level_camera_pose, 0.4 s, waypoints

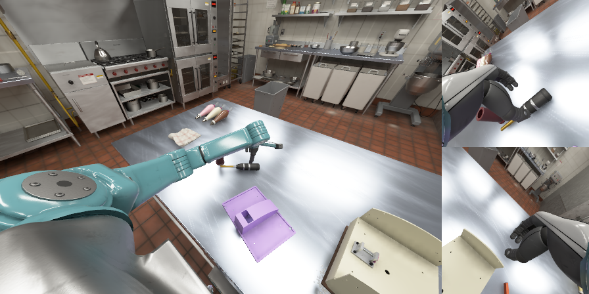R 539 323 141, 0 100 0, 66 0 75, 25, tips 15 27 124, 21 67 125, 4 67 125. L 135 473 498, -1 100 -1, -4 -1 -100, 61, tips 15 -9 124, 21 -85 126, 4 -85 125. Base. Head 41 40. Camera 568, 0 65 76, 100 0 0
R635581285500600500566500575025t500500500i500500500m500500500 L534618374499600499496499400061t500500500i500500500m500500500 B500500500 E500500

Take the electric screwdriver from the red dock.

R635581285500600500566500575026 L535620375499600500498500400061 E499500
